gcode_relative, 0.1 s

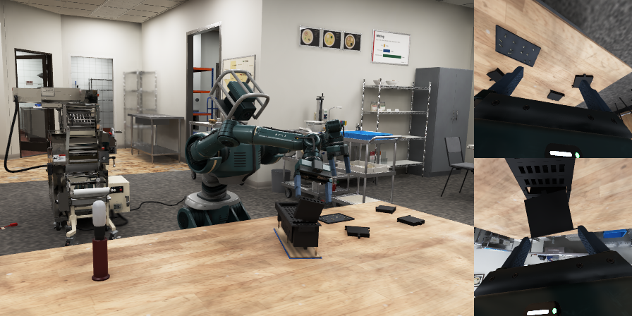R 692 -297 199, 44 -53 -73, 56 79 -23, 93. L 445 270 182, 25 0 -97, 0 100 0, 110. Base. Camera 1445 -1393 502, -70 70 -14, 70 71 2

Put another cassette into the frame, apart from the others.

T1 G91 G1 X-0.7 Y-0.4 Z-1.6 A0.0 B0.0 C0.0 S80.0
